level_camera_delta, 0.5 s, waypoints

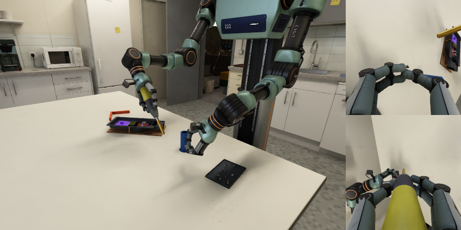R -84 235 733, 40 76 -51, -48 65 59, 28, tips 0 -23 146, 12 22 146, -12 22 146. L 55 369 632, -57 77 27, -22 -47 86, 0, tips 0 4 129, 12 -4 130, -12 -2 130. Base. Camera 1221, 0 35 94, 100 0 0

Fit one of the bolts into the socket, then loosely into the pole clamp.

R506509493500500500486t500523491i500480492m500479491 L443496510497514528500t500495497i500505497m500503498 B500500500
